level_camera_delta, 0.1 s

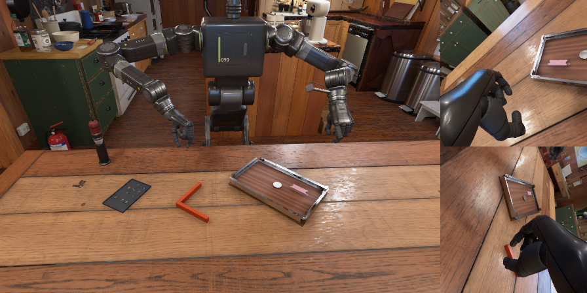R -141 531 837, -4 94 -35, 99 0 -10, 11, tips 15 28 125, 15 66 126, 6 43 74, -10 40 66, -21 39 60. L 416 495 819, 0 100 0, -5 0 100, 19, tips 17 -23 106, 17 -71 107, 6 -44 74, -10 -40 66, -21 -39 60. Base. Camera 658, 0 54 84, 100 0 0

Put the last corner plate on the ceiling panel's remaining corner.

R483503497502515499501t500499500i500500500m500500500r500500499l500500500 L500500500t500500499i500500500m500500500r500500500l500500500 B500500500
